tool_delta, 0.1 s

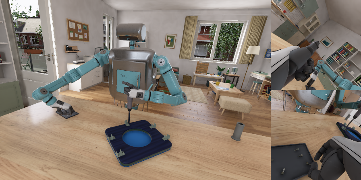R -442 478 822, 1 97 26, 99 -3 10, 0, tips 18 36 106, 19 58 108, 6 44 74. L -60 237 774, -79 -9 61, 61 4 79, 0, tips 65 -95 80, 22 -33 65, 5 -30 61. Base. Camera 497, 2 30 95, 100 -7 0

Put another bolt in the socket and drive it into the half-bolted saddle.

R500500500500500500501t500500500m500500500 L504501499500499500500t498499500i500497496m500495496 B500500500
